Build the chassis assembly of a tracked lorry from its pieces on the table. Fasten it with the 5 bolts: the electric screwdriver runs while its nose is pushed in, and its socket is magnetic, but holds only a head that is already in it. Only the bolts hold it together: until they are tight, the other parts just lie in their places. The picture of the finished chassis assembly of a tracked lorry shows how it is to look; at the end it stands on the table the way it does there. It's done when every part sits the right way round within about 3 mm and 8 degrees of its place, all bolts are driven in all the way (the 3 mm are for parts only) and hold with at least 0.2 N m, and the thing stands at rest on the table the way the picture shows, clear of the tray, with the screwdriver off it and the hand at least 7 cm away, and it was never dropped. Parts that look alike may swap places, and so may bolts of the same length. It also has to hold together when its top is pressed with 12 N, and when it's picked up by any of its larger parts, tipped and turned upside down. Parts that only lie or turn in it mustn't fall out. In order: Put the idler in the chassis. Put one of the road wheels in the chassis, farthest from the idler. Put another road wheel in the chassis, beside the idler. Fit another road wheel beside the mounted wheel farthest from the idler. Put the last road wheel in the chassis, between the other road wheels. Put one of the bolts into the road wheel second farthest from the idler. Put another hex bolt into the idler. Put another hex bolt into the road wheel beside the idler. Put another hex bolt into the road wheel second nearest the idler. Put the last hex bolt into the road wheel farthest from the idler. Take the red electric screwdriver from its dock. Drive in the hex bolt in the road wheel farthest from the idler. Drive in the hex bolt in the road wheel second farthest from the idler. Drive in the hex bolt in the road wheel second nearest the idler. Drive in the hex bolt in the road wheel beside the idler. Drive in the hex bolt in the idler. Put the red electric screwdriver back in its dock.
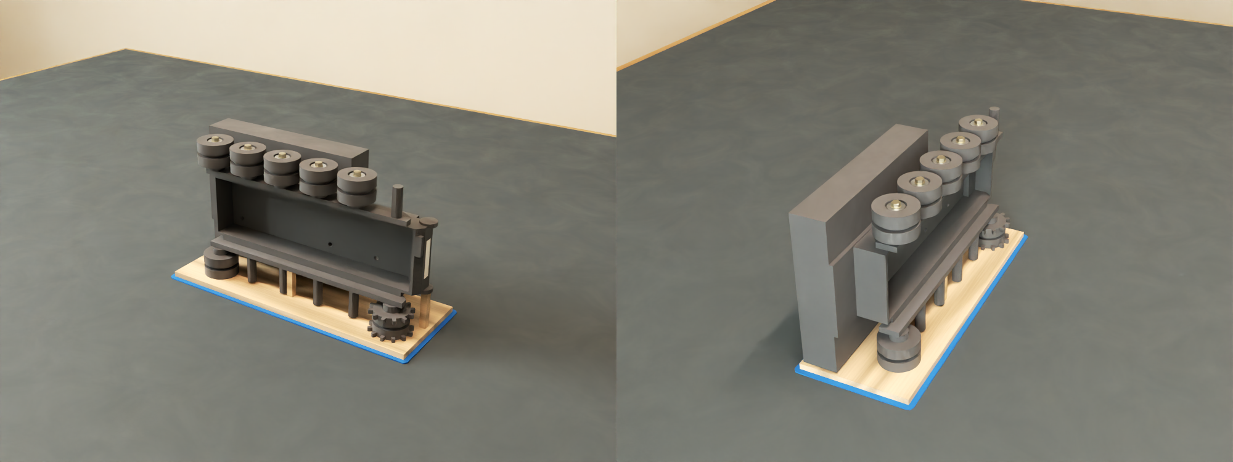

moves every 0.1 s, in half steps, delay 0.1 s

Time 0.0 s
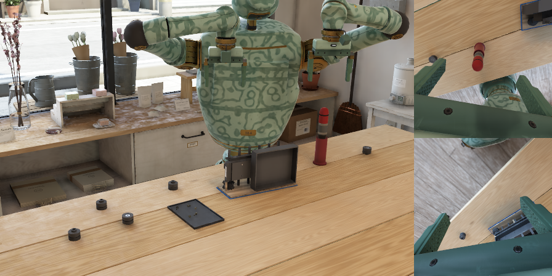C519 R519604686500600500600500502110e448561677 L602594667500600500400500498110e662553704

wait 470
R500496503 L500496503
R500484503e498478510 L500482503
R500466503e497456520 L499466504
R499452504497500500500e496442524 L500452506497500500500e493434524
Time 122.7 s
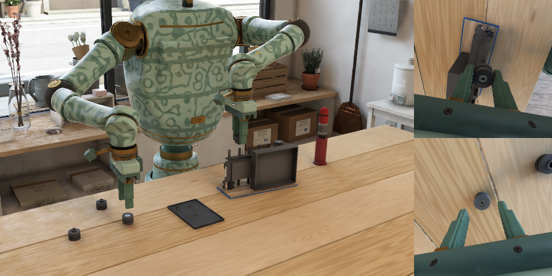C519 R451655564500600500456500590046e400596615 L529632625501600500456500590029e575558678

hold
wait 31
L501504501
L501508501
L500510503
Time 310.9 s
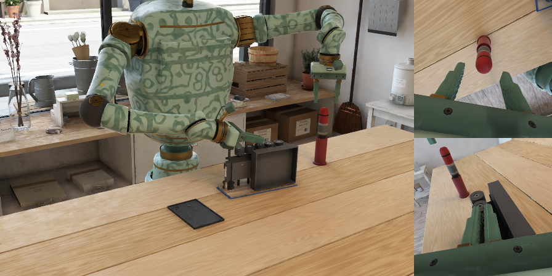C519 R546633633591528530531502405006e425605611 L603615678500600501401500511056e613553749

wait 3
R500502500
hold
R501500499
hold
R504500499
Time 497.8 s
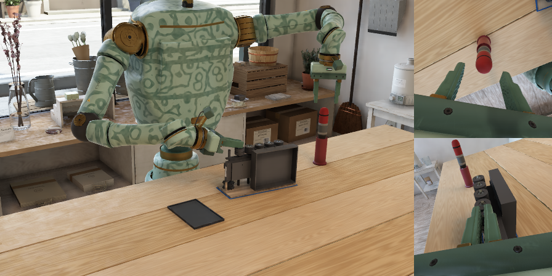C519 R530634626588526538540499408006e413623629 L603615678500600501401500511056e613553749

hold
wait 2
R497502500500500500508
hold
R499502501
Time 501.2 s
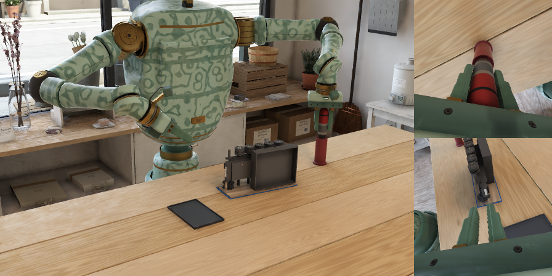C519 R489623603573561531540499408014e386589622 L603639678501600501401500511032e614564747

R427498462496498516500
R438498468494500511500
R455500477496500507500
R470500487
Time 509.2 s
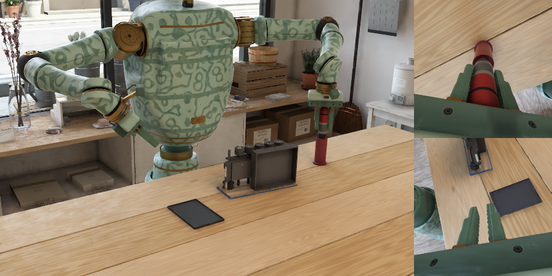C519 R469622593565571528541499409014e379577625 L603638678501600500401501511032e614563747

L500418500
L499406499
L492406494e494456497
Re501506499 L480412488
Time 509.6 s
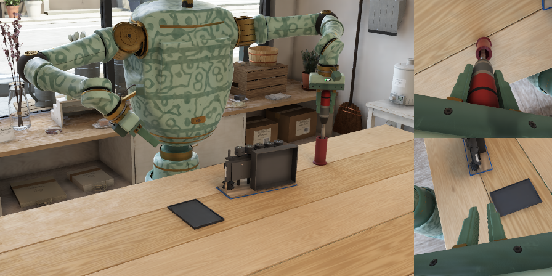C519 R469622593565571528541499409014e379577625 L603619678501600500401501511032e613555749

L462424476e492454469
R500502500501500501500 L444442463
R499496499 L427450448
L414466444
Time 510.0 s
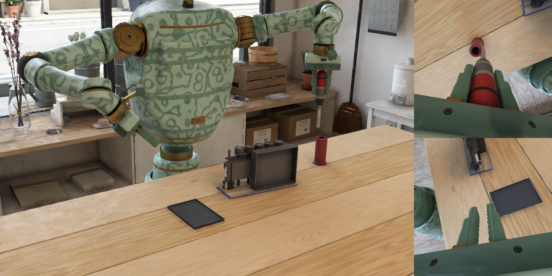C519 R469622593564571528541499409014e379578625 L595605673501600500401501511032e612547743

L410474440
L409478435
L410482434
L410484434
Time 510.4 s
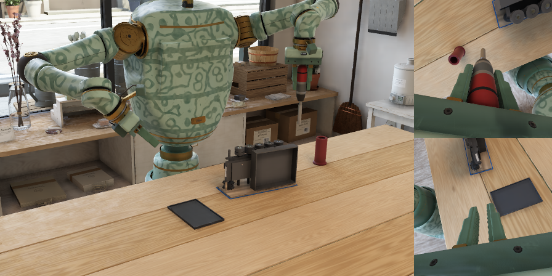C519 R469622593564571528541500409014e379578625 L576599660501600501401501511032e606539725

L409486433
L409488433
L407490434499500501500
L409494435
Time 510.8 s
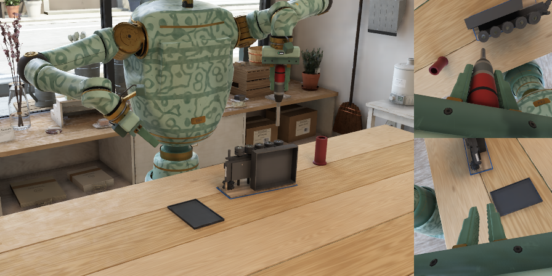C519 R469622593564571528541500409014e379578625 L557597645501600501401501511032e595534705

L414494438
L420494441
L431498450
L447502460
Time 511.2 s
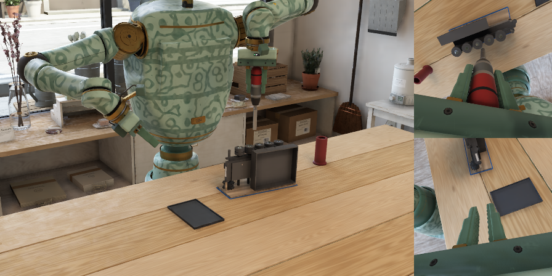C519 R469622593564571528541500409014e379578625 L538596631501600501401501511032e580533689

L465504473
L480504486
hold
L499498499
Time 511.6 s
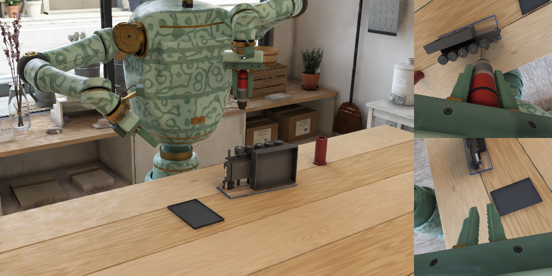C519 R469623593564571528541500409014e379578625 L529597625501600501401500511032e572535683

hold
hold
hold
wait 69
L500502503
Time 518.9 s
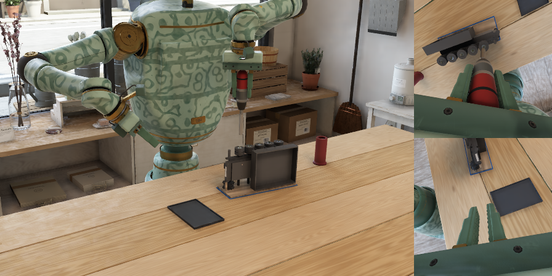C519 R469622593564571528541500409014e379578625 L529597625500600500401500511032e572535683

L499510504
L497518503
L497524503
L497524503503500500500
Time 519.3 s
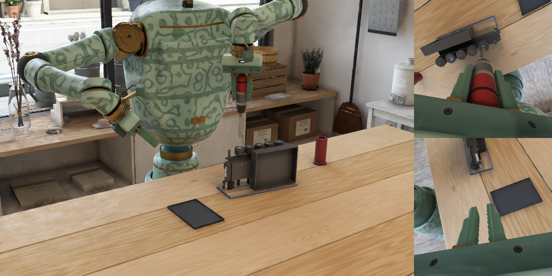C519 R469622593564571528541500409014e379578625 L529600625500600500401500511032e572536682

L500516503
L500508503
hold
hold
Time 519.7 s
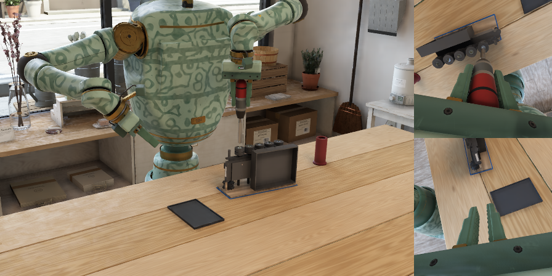C519 R469622593564571528541500409014e379578625 L529604625500600502401500511032e572538681

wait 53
L500500500
L500506500
L500510500
L499510501
L499506501
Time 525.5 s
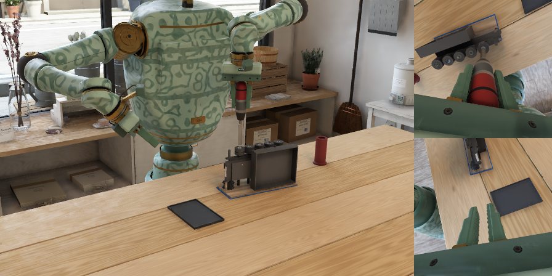C519 R469623593564571528541500409014e379578625 L529606625501600502401500511032e572540681

L499504501
L500504503
L501502501
hold
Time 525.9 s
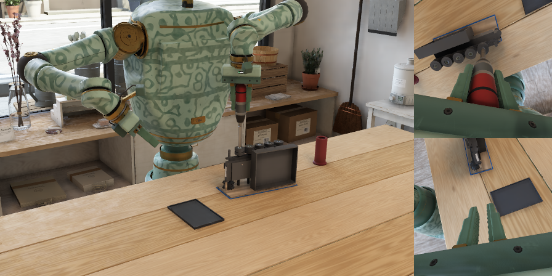C519 R469622593564571528541500409014e379578625 L529607625501600501401500511032e572540681

L500500503
L499500504
hold
L499502501
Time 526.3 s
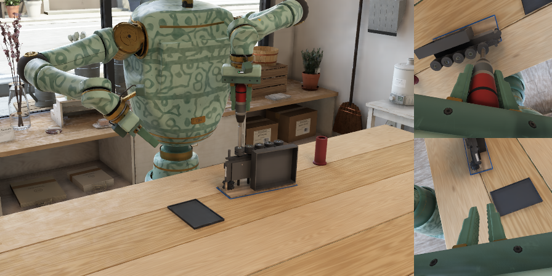C519 R469623593564571528541500409014e379578625 L529607625501600501401500511032e573540681

hold
L500500500
hold
hold
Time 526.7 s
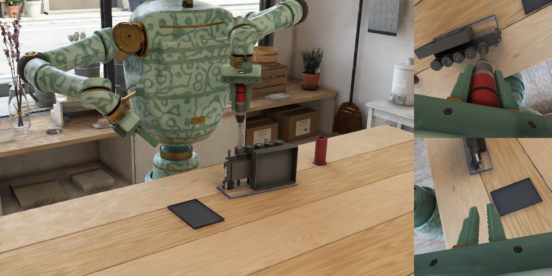C519 R469622593564571528541500409014e379578625 L529607625501600501401501511032e572540681

L500502503
hold
hold
hold
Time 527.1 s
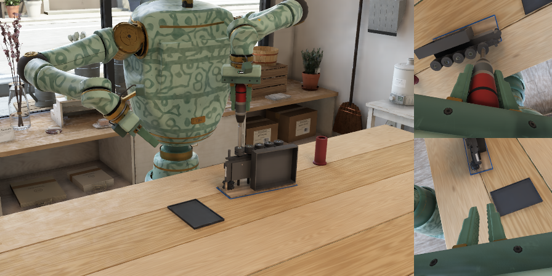C519 R469622593564571528541500409014e379578625 L529607625501600501401500511032e572540681

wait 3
L500506503
L500508503
L500510503
L500510500
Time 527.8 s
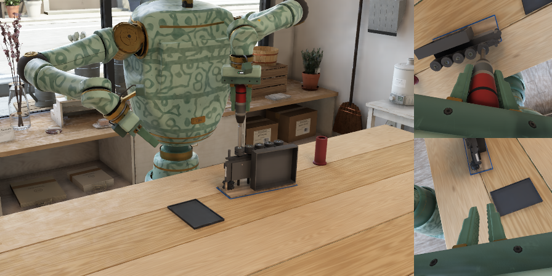C519 R469622593564571528541500409014e379578625 L529607625501600501401501511032e573540681

L500510500
L500510503
hold
hold
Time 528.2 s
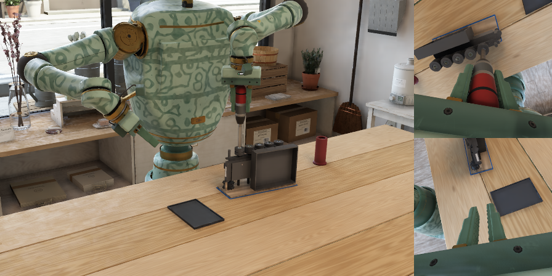C519 R469622593564571528541500409014e379578625 L529608625501600501401501511032e572541681

hold
hold
L500510500
hold
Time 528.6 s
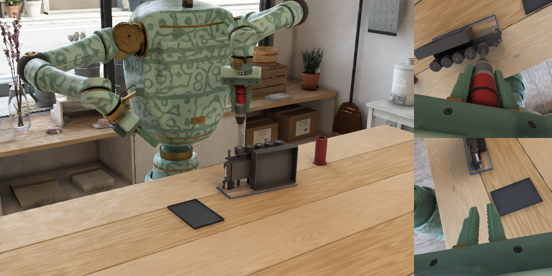C519 R469622593564571528541500409014e379578625 L529608625501600501401501511032e573541681

hold
hold
hold
L500508503
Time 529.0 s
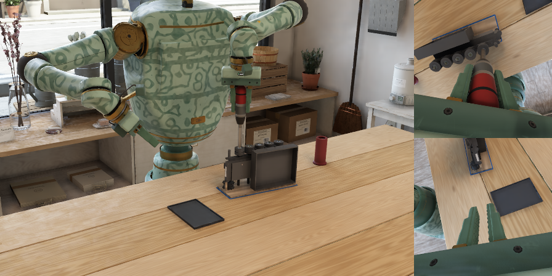C519 R469622593564571528541500409014e379578625 L529608625501600501401500511032e572541681

hold
L500510503
hold
hold
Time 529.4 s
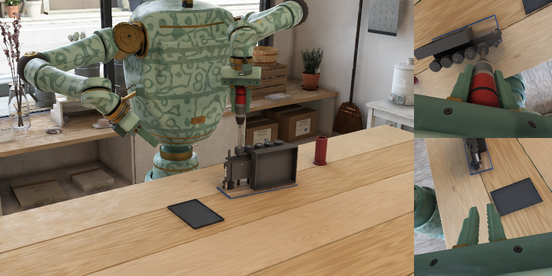C519 R469622593564571528541500409014e379578625 L529609625501600501401501511032e573541681

hold
hold
hold
hold
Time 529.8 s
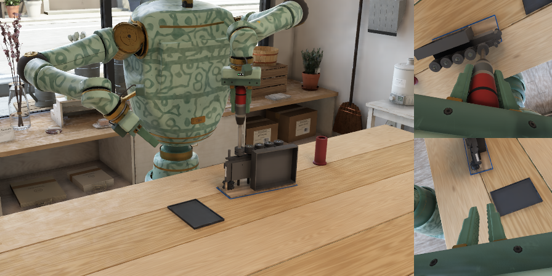C519 R469622593564571528541500409014e379578625 L529609625501600501401501511032e573541681

hold
L500510500
hold
L500510503500502500500
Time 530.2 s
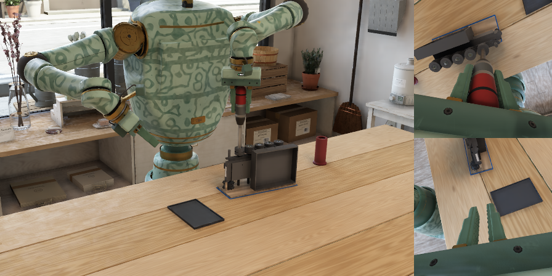C519 R469622593564571528541500409014e379578625 L529609625501600501401500511032e572541681

hold
hold
hold
hold
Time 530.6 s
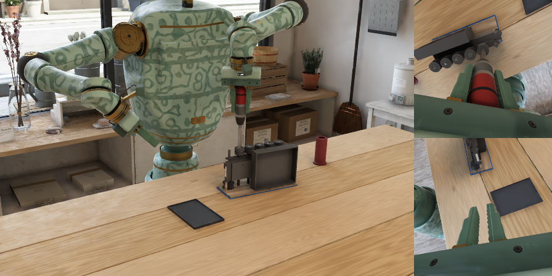C519 R469622593564571528541500409014e379578625 L529609625501600501401501511032e573541681

hold
hold
Le511534494
hold
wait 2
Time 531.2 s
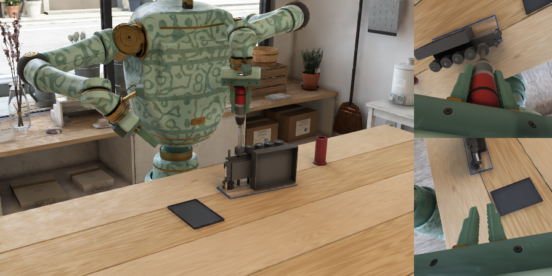C519 R469622593564571528541500409014e379578625 L529609625501600501401501511032e574545680

hold
hold
hold
hold
hold
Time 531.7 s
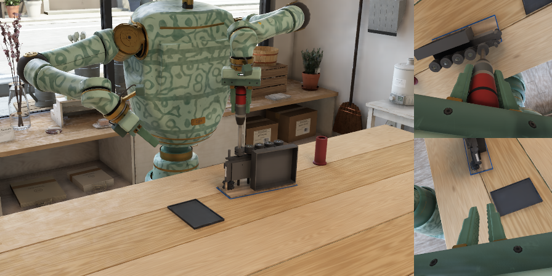C519 R469622593564571528541500409014e379578625 L529609625501600501401500511032e574545680

hold
hold
hold
hold
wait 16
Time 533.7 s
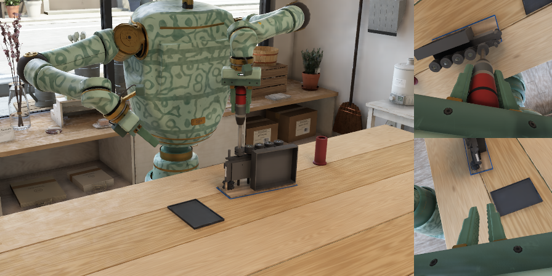C519 R469622593564571528541500409014e379578625 L529609625501600501401501511032e574545680

hold
hold
hold
hold
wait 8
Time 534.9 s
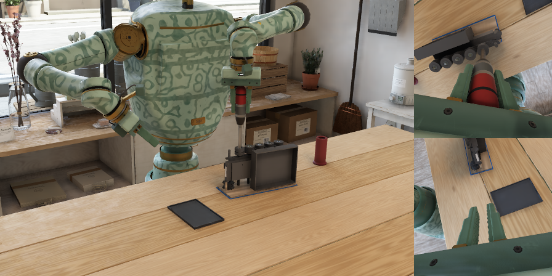C519 R469622593564571528541500409014e379578625 L529609625501600501401501511032e574545680

hold
hold
hold
hold
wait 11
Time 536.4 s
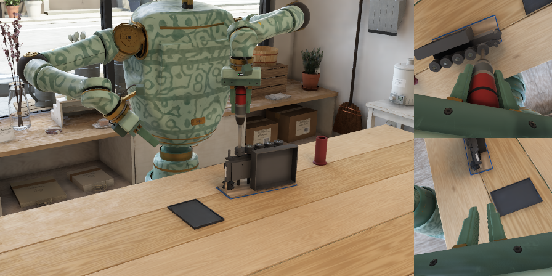C519 R469622593564571528541500409014e379578625 L529609625501600501401501511032e574545680

hold
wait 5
L499508501
L499506501
L499502501
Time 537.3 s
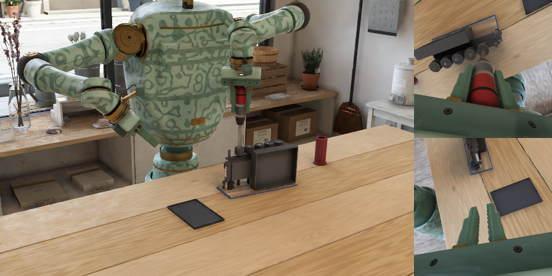C519 R469622593564571528541500409014e379578625 L529609625501600501401501511032e574545680

L499498501
L499494501
L499490501
L501486501
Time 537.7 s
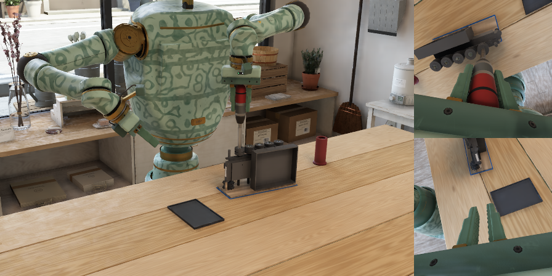C519 R469622593564571528541500409014e379578625 L529608625501600501401501511032e574544680

L504480504
L514482509
L523486512
L528488514
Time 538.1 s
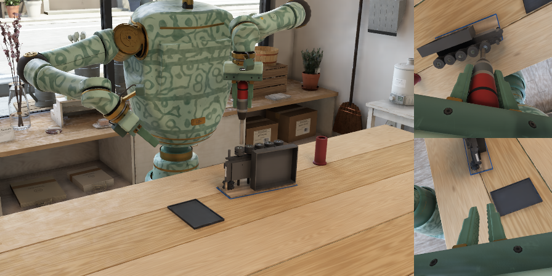C519 R469622593564571528541500409014e379578625 L531605626501600501401500511032e575543682

L527492516
L521496513
L514500509
hold
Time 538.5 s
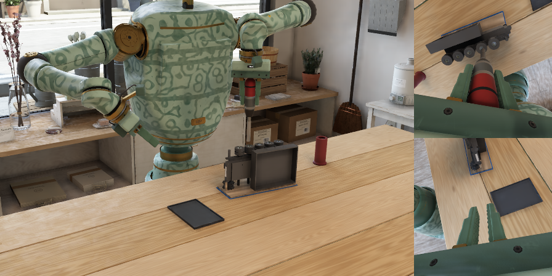C519 R469622593564571528541500409014e379578625 L536604629500600501401500511032e580542685

L501498501
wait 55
L499500501
L500508500
L500512500
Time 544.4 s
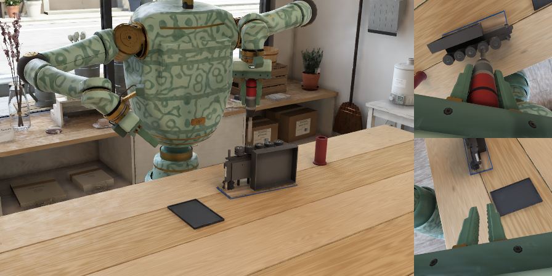C519 R469622593564571528541500409014e379578625 L536604629501600501401500511032e580542685

L500510500
L499508501
L499506501
hold
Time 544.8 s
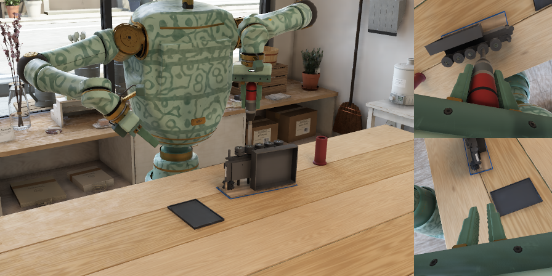C519 R469622593564571528541500409014e379578625 L536607629501600501401501511032e580543685

hold
hold
L501502501
L503502503
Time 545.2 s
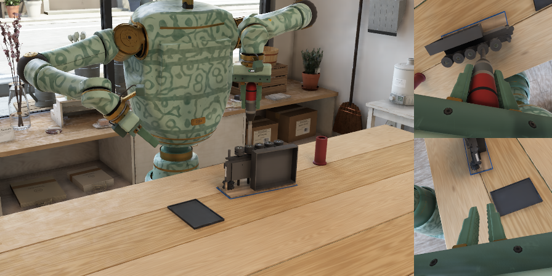C519 R469622593564571528541500409014e379578625 L536607629501600501401501511032e580543685

L501502504
hold
L500502506
L499502504
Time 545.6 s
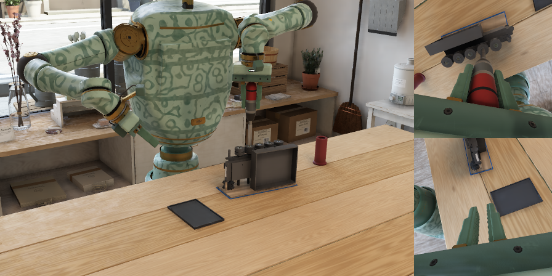C519 R469622593564571528541500409014e379578625 L536607629500600500401500511032e581543685

hold
L499502501
hold
L500500503
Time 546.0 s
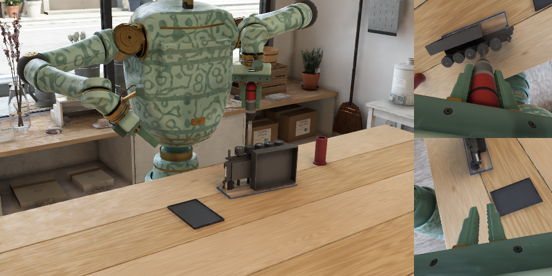C519 R469622593564571528541500409014e379578625 L536607629501600500401501511032e581543685

hold
hold
hold
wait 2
L501502501
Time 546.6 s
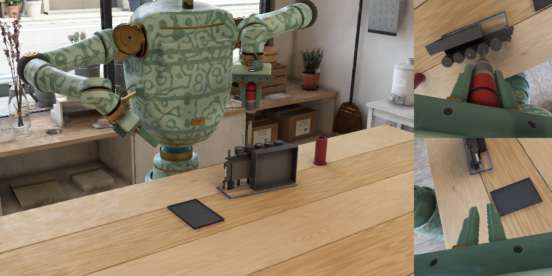C519 R469622593564571528541500409014e379578625 L536607629501600500401501511032e581543685

L503500500
L504500501
L503500503
L501502504
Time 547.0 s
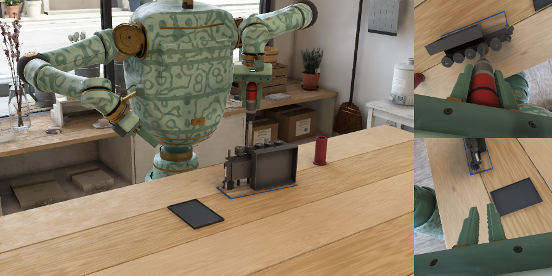C519 R469623593564571528541500409014e379578625 L537606629500600501401500511032e581544685

L500500506
L499500504
hold
L497502503
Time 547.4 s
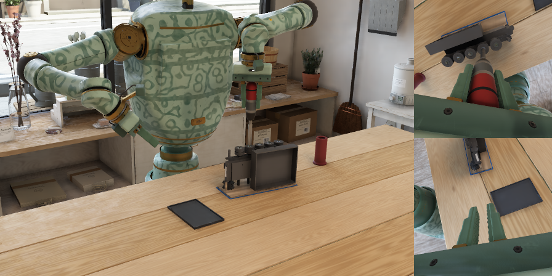C519 R469622593564571528541500409014e379578625 L536606629501600500401500511032e581543685

L497502500
L497500500
L500500500
L500500500
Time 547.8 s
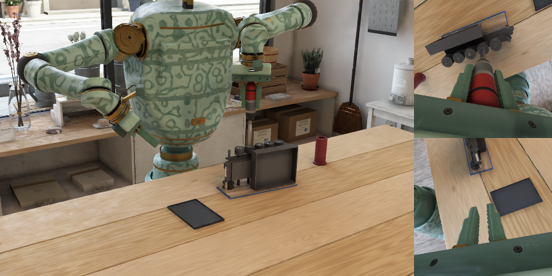C519 R469623593564571528541500409014e379578625 L536606629501600501401501511032e581543685

L500500500
L501500501
hold
L500500503
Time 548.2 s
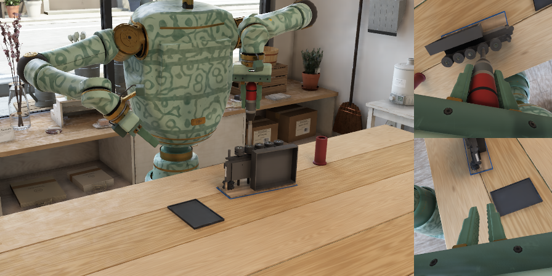C519 R469622593564571528541500409014e379578625 L536607629500600501401500511032e581543685

hold
L500500503
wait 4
L500502503
L500504503
L500508503
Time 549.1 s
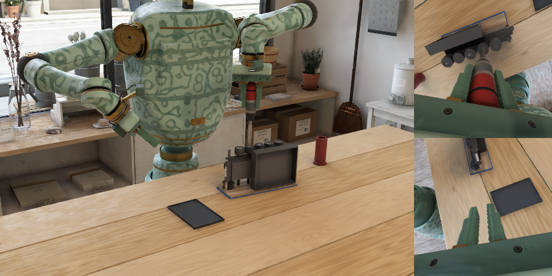C519 R469622593564571528541500409014e379578625 L536607629501600500401500511032e581543685

L500510503
L500510503
L500510503
L500510503
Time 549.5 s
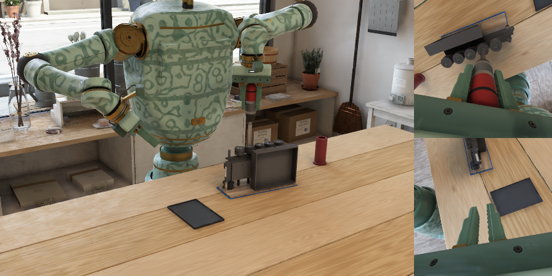C519 R469622593564571528541500409014e379578625 L536607629501600500401501511032e581544685

hold
hold
L501510501
hold
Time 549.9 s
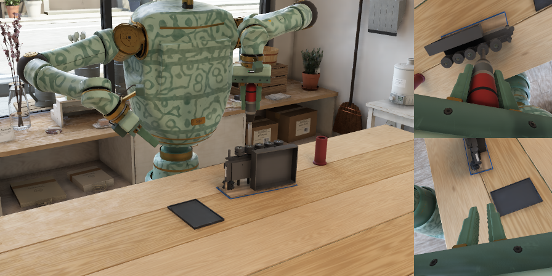C519 R469622593564571528541500409014e379578625 L536608629501600500401501511032e581544685

hold
L500510503
hold
hold
